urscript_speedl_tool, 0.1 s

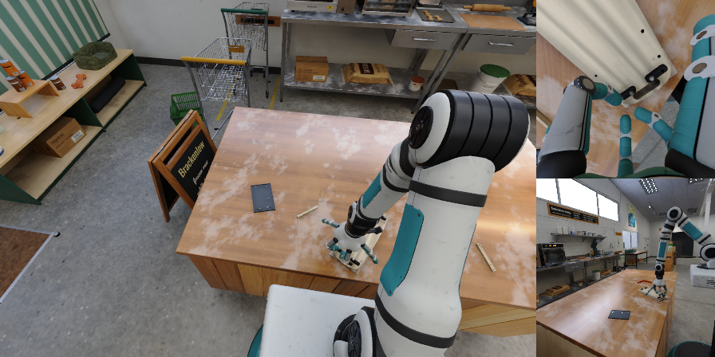R 278 849 342, 0 100 0, -71 0 -71, 27, tips 0 -21 133, 112 -36 129, 12 17 133, -13 17 133, -113 -36 129. Base. Camera 900, 0 78 62, 100 0 0

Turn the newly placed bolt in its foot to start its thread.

speedl(in_tool([-0.038, -0.002, -0.011, 0.02, 0.00, 1.62]), a=5)
rq_move(220)
set_thumb([0.000, -0.034, 0.000])
set_index([0.000, 0.000, 0.000])
set_middle([0.028, 0.027, 0.000])
set_ring([-0.018, 0.027, 0.000])
set_little([0.000, 0.000, 0.000])
set_base([0.000, 0.000, 0.00])
